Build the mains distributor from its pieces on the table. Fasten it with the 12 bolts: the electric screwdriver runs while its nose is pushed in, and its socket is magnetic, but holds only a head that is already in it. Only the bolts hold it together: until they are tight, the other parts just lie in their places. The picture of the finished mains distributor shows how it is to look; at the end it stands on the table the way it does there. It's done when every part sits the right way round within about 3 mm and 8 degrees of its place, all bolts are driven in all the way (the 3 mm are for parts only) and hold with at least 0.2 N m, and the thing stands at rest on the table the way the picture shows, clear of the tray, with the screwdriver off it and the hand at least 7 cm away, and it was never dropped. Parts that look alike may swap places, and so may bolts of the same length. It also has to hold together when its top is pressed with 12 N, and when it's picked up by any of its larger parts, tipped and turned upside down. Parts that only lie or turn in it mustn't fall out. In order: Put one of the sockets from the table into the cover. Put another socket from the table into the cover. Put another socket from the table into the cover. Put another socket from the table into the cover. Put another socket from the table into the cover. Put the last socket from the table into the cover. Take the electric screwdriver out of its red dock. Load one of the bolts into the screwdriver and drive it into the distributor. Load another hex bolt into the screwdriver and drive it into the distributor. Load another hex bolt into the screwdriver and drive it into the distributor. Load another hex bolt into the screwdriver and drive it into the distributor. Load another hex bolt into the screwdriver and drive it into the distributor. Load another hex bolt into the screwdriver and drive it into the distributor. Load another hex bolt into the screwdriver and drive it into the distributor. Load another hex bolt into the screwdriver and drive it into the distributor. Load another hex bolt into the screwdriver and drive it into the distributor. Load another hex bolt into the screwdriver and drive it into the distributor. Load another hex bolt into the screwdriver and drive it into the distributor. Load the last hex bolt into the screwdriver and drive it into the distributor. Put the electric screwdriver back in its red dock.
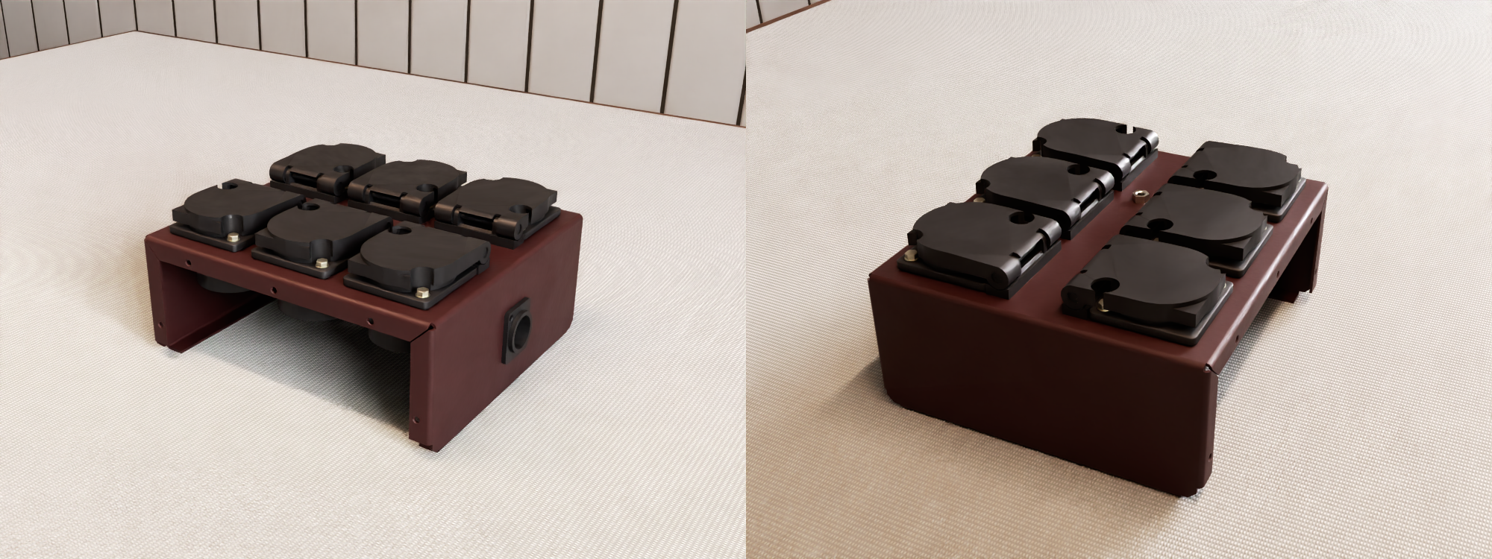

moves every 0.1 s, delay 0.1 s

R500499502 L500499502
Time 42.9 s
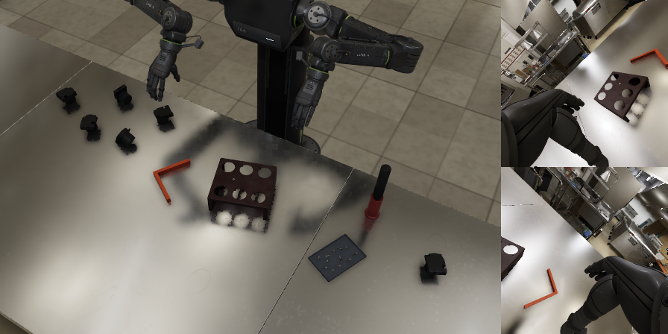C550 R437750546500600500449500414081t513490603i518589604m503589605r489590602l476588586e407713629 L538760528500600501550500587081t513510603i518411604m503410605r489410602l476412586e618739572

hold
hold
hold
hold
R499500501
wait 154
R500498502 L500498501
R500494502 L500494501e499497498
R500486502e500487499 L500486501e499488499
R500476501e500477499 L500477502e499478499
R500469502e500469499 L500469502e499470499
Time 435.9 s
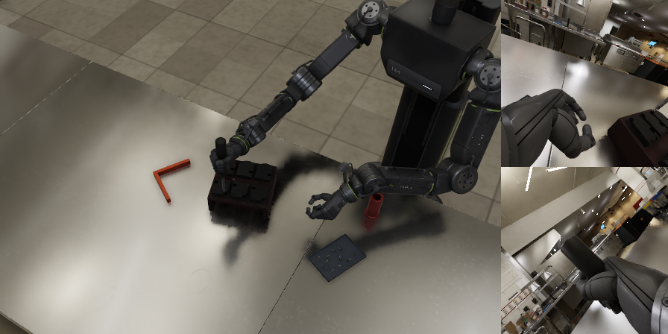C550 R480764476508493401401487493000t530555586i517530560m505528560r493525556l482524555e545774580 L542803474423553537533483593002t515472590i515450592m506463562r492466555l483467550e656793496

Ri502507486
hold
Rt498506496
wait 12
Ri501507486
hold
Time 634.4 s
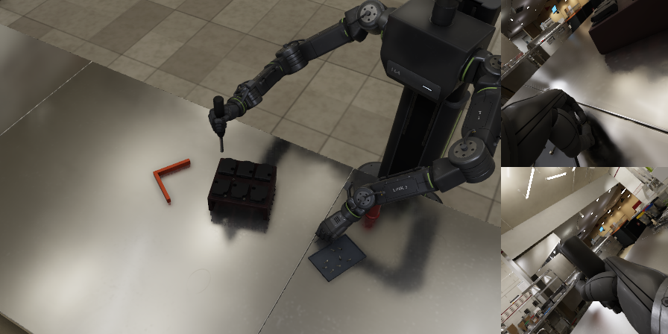C550 R478754507509493401401487492000t530553586i517530560m505528559r493525556l482524554e537774614 L559831467496600508590500544001t514470590i515451591m505463562r491466556l482467550e642743468

Rt498503498
hold
Rt499502499 Lt501499500
L502500500t500496500i500504500
hold
Lt500496500i501505500
Lt500497500i500504500
Lt500497500i500502500
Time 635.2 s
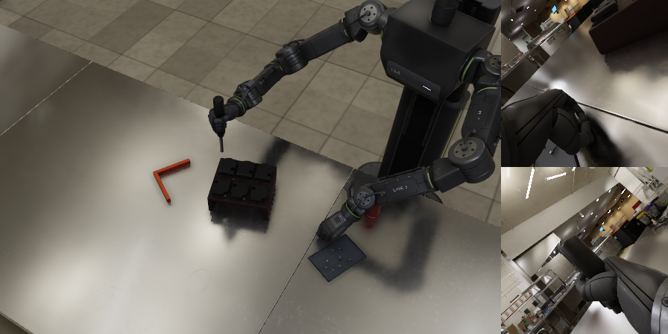C550 R478754507509493401401487492000t530553586i517530560m505528559r493525556l482524554e537774614 L559831467496600508590500544000t515466590i516454592m505463562r491466556l482467550e643743468

Lt500500499i500501499
Lt501497498i501504498m500500499r500500498l500500499
Lm500500497l500500498
Lr500500497
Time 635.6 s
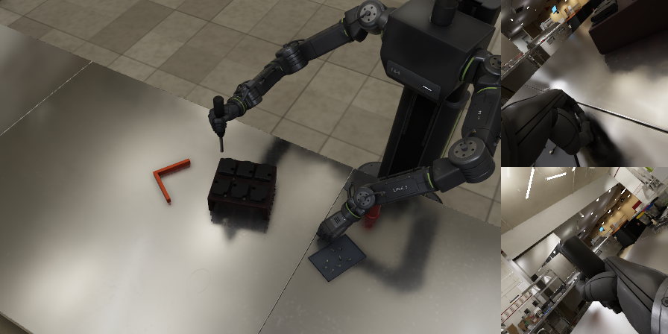C550 R478754507509493401401487492000t530553586i517530560m505528559r493525556l482524554e537774614 L559831467496600508590500544000t515466590i516455591m505463561r491466555l482467549e643743468

Lm500500497l500500498
Ri501508487 Lm500500497r500500498l500500498
Lt500496498i500505498r500500498
L501499501i500504498m500500497r500500498l500499498
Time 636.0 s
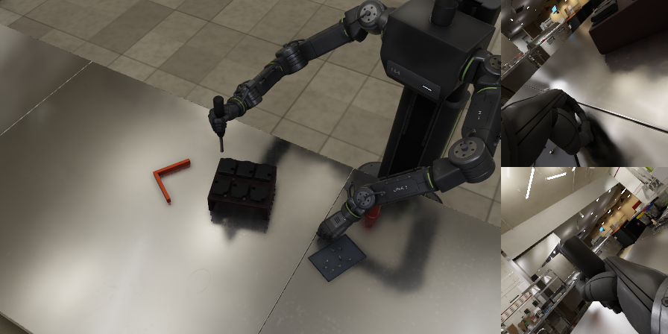C550 R478754507509493401401487492000t530553586i516530560m505528559r493525556l482524554e537774614 L559831467496600508590500544000t515466590i516455591m505463557r492466552l482467547e643743468

L501497500t500497498r500500498
L501496500i500503499m500499498r500499498l500499498
Rt498503499 L501494500t500498499l500500499
L502493501i500502499m500500501r500499499
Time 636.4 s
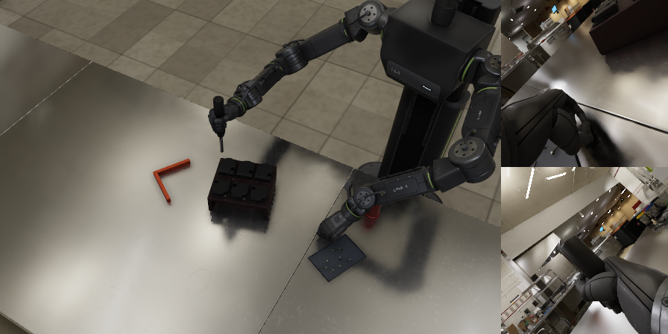C550 R478754506509493401401487492000t530553586i516530560m505528559r493525556l482524554e537774614 L559830467496600508590500544000t514466590i516456592m505463555r492466549l482466544e643742467

L502494501r500499500l500500501
Rt498504498
Lm500500501r500500501
Rt499502498
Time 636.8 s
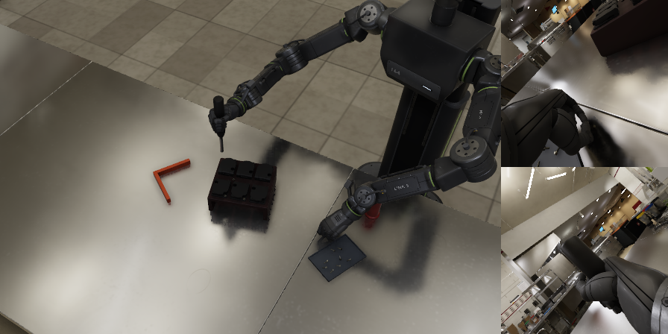C550 R478754507509493401401487492000t529553586i516530560m505528559r493525556l482524554e537774614 L559828467496600508590500544000t514466590i516456592m505463556r492465550l482466545e643741467

Rt500502499 L501499501l501501501
Lm500500501
Rt499502499 Lr500500501
hold
Rt498503498
hold
Rt498504498
hold
hold
Rt499502499
hold
Rt499503498
hold
hold
Rm501509490
Rt498504498
hold
Rt499503499
Rt499501499m500509489
hold
Rm499509489
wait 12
L502497501500497500500
L502494502500494500500
L502494504500488500500
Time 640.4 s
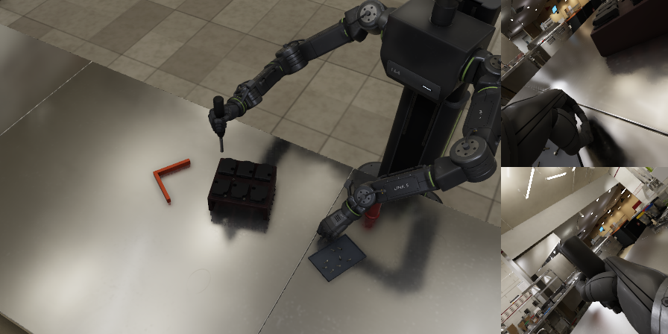C550 R478754507509493401401487492000t529553586i516530560m505529560r493525556l482524554e537774614 L559828467496600508589500545000t514466590i516456592m505463557r492465551l482467546e643741467

L502496506500483501500
L502498507500479501500
L502498508500476501500
L502498508500475500500t501498499
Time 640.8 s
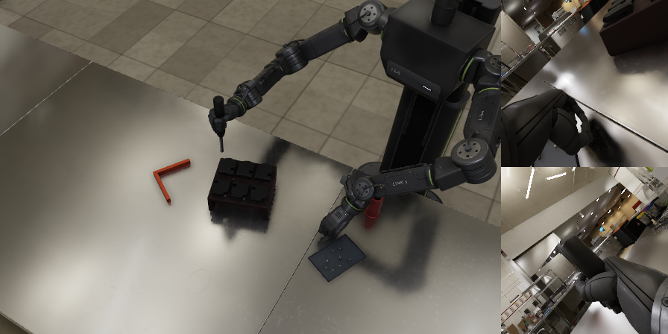C550 R478754507509493401401487492000t529553586i516530560m505529560r493525556l482524554e537774614 L559827468495600507580500559000t514466590i516456592m505463557r492465551l482467546e644743467

L502499508500475500500
L502499507500475500500
L502500507500475500500
L502499508500475500500e483507512
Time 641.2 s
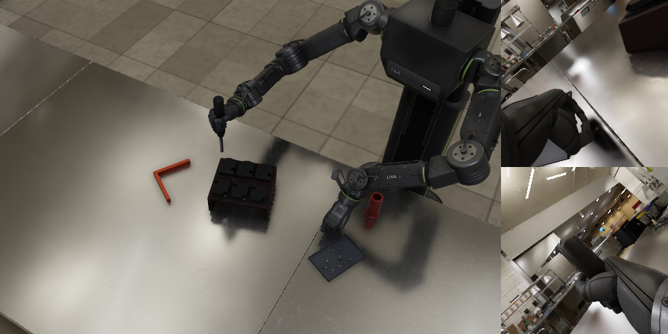C550 R478754507509493401401487492000t529553586i516530560m505529560r493525556l482524554e537774614 L559827471493600506560499580000t515466590i516456591m505463557r492465551l482467546e642747469

L503500508499475500500
L502499508499475500500t500498499
L502500509499475500500e479504514
L502500508500475500500e475497515
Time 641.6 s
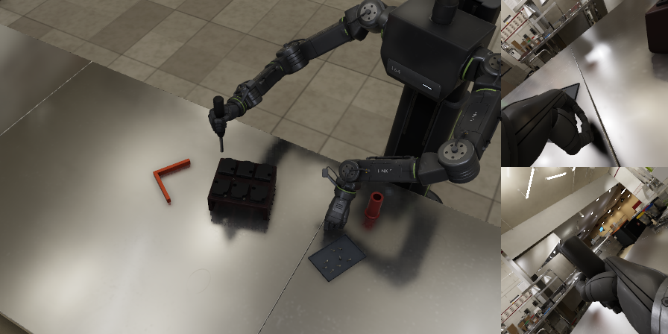C550 R478754507509493401401487492000t529553586i516530560m505529560r493525556l482524554e537773614 L559827473492600504535500594000t515466590i516456591m505463557r492465551l482467546e637749472

Rm500509488 L502499508500475500500e472490516
L502498508500475499500e471487518
L502498508500475499500e471487520
L502498508500475499500e472488521
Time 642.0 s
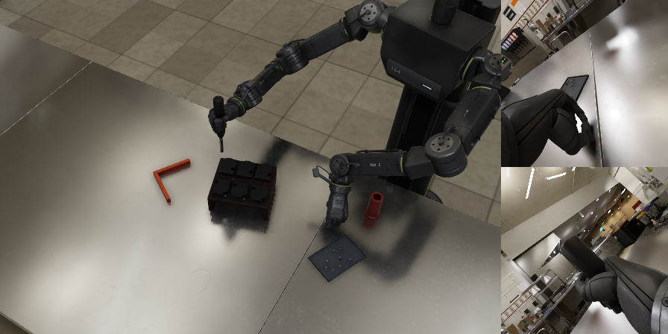C550 R478754507509493401401487492000t529553586i516530560m505528559r493525556l482524554e537774614 L560827475491600501506499600000t515466590i516456591m505463557r492465551l482467546e629747477

L502499508500475500500e473489522
L502499508499476500500e476493522
L502499507499477500500e478494522
L502500505500480500500e482497520
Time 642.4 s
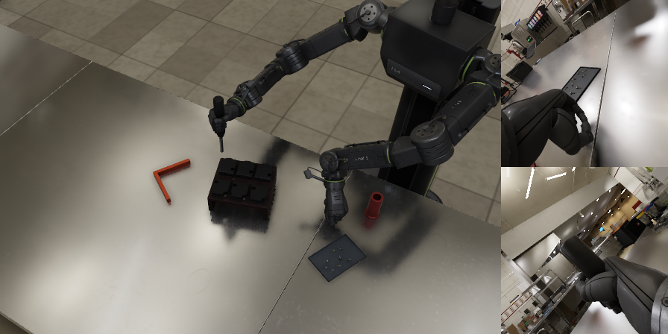C550 R478754507509493401401487492000t529553586i516530560m505528559r493525556l482524554e537774614 L560827478491600499477499597000t515466590i516456591m505463557r492465551l482467546e620743484

L501502504500485500500
L501505502500491500500
L502508502
Rm500509489 L502507501500498500500
